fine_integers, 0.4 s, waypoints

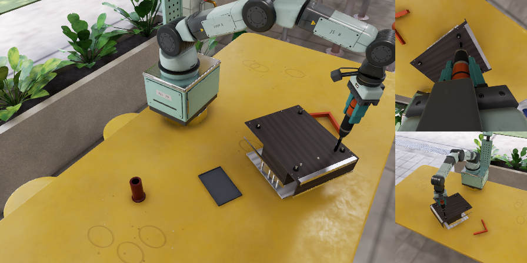R 642 -19 304, -2 1 -100, 60 -80 -2, 34. Camera 673 -879 911, -42 60 -68, 82 57 0
64200,-1887,30448,-29612,-9863,279,3400

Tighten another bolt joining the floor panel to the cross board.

64670,-1940,30575,-29486,-9817,669,0
